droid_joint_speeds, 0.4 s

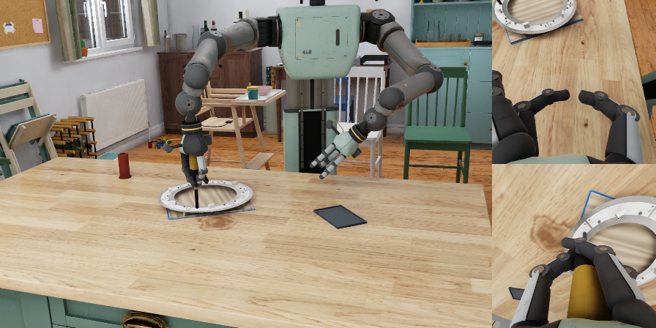R joints 88 35 -115 34 -70 24 -117, 661 -474 115, 5 6 -100, -86 -50 -7, 21, tips 0 -2 143, 23 -9 140, 0 36 147, -23 -5 144. L joints 59 20 -72 74 -66 13 113, 501 -74 94, -25 -69 -68, -93 37 -3, 12, tips 0 16 129, 23 -102 129, 0 -14 130, -23 -102 129. Torso joints 752. Base. Camera 2224 -415 622, -96 5 -28, 6 100 -4

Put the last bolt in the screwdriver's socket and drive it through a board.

[-0.01, 0.00, 0.00, -0.01, 0.01, 0.00, 0.00, 0.96, 0.000, 0.000, 0.000, 0.000, 0.004, 0.002, 0.000, 0.000, 0.000, 0.000, 0.002, 0.000, 0.00, 0.00, 0.00, 0.00, 0.00, 0.00, 0.00, 0.90, 0.000, 0.000, 0.000, 0.000, 0.000, 0.000, 0.000, 0.000, 0.000, 0.000, 0.000, 0.000, 0.000, 0.000, 0.000, 0.000]
